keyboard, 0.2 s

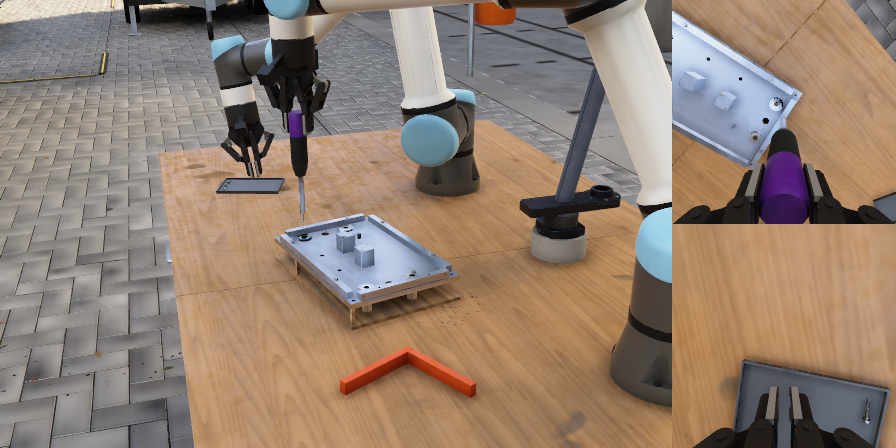R -212 571 1767, 15 98 -14, -99 15 -4, 8. L -82 366 1396, 1 100 2, -85 0 52, 31. Camera 1393, -1 38 93, 100 4 0

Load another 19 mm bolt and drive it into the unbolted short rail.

R> a30 f5 w32 i4 e6 j6 L> x31
